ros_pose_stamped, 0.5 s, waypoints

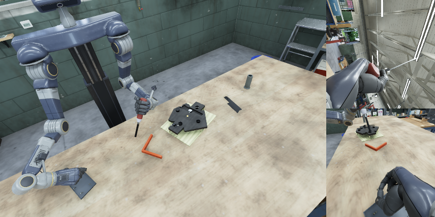R 411 -275 87, -55 23 -80, 50 86 -9, 0, tips 18 38 106, 19 51 107, 7 45 62, -10 43 56, -22 42 51. L 396 99 345, 0 -78 62, -97 -15 -19, 0, tips 36 -63 102, 20 -35 72, 5 -34 71, -9 -31 65, -22 -30 63. Base. Camera 1007 -14 829, -67 30 -68, 51 85 -12
right_pose: {position: {x: 0.4112, y: -0.2749, z: 0.0870}, orientation: {x: -0.260, y: -0.913, z: -0.038, w: 0.311}}
right_gripper: {position: 0.0000}
right_thumb: {thumb_x: 0.0178, thumb_y: 0.0385, thumb_z: 0.1056}
right_index: {index_x: 0.0192, index_y: 0.0513, index_z: 0.1074}
right_middle: {middle_x: 0.0067, middle_y: 0.0453, middle_z: 0.0624}
right_ring: {ring_x: -0.0102, ring_y: 0.0427, ring_z: 0.0558}
right_little: {little_x: -0.0218, little_y: 0.0418, little_z: 0.0509}
left_pose: {position: {x: 0.3961, y: 0.0985, z: 0.3449}, orientation: {x: 0.269, y: -0.343, z: 0.710, w: 0.554}}
left_gripper: {position: 0.0000}
left_thumb: {thumb_x: 0.0359, thumb_y: -0.0630, thumb_z: 0.1024}
left_index: {index_x: 0.0196, index_y: -0.0347, index_z: 0.0718}
left_middle: {middle_x: 0.0053, middle_y: -0.0336, middle_z: 0.0708}
left_ring: {ring_x: -0.0089, ring_y: -0.0306, ring_z: 0.0653}
left_little: {little_x: -0.0216, little_y: -0.0297, little_z: 0.0629}
base: {forward: 0.0000, left: 0.0000, turn_left: 0.000}

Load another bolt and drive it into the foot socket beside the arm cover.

right_pose: {position: {x: 0.4277, y: -0.1685, z: 0.1070}, orientation: {x: -0.365, y: -0.821, z: -0.045, w: 0.437}}
right_thumb: {thumb_x: 0.0179, thumb_y: 0.0421, thumb_z: 0.1040}
right_index: {index_x: 0.0200, index_y: 0.0472, index_z: 0.1049}
right_middle: {middle_x: 0.0067, middle_y: 0.0445, middle_z: 0.0630}
right_ring: {ring_x: -0.0104, ring_y: 0.0429, ring_z: 0.0554}
right_little: {little_x: -0.0214, little_y: 0.0418, little_z: 0.0510}
left_pose: {position: {x: 0.3749, y: 0.1019, z: 0.3569}, orientation: {x: 0.154, y: -0.298, z: 0.733, w: 0.592}}
left_gripper: {position: 0.0005}
left_thumb: {thumb_x: 0.0342, thumb_y: -0.0654, thumb_z: 0.1013}
left_index: {index_x: 0.0206, index_y: -0.0436, index_z: 0.0561}
left_middle: {middle_x: 0.0050, middle_y: -0.0456, middle_z: 0.0587}
left_ring: {ring_x: -0.0101, ring_y: -0.0430, ring_z: 0.0530}
left_little: {little_x: -0.0212, little_y: -0.0388, little_z: 0.0479}
base: {forward: 0.0002, left: 0.0001, turn_left: 0.000}
